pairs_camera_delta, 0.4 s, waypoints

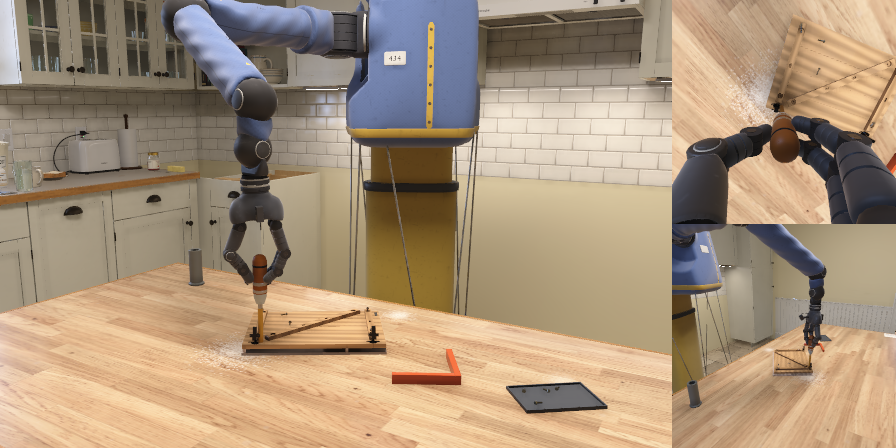R -160 105 1281, 3 98 22, 96 -8 26, 18, tips 0 -24 175, 15 18 177, -15 14 176. Base. Camera 523, 0 -98 -19

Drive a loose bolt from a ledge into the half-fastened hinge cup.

position x=-1 y=+2 z=+1 grip=-14 thumb thumb_x=+0 thumb_y=+21 thumb_z=-9 index index_x=+0 index_y=-21 index_z=-9 middle middle_x=+0 middle_y=-10 middle_z=-4 | base forward=+0 left=+0 turn_left=+0.0
